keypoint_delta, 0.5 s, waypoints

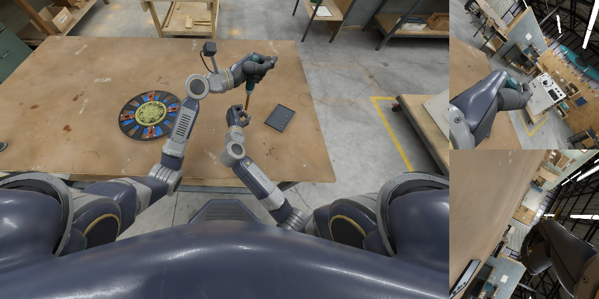R 92 490 413, 72 22 66, -68 0 73, 0, tips 18 42 105, 19 54 107, 6 45 62, -10 43 56, -22 42 51. L 150 286 394, 96 3 -27, -27 6 -96, 0, tips 35 -65 103, 20 -41 66, 5 -39 66, -9 -34 62, -22 -32 59. Base. Head 0 64. Camera 1350, 0 90 44, 100 0 0

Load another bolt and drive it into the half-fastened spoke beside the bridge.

R494496519514499479517499482t502514491i503487492m500500500r500500500l500500501 L500499500500501500500501500t500498499i500495490m499494489r499489494l500492492 B500500500 E499500
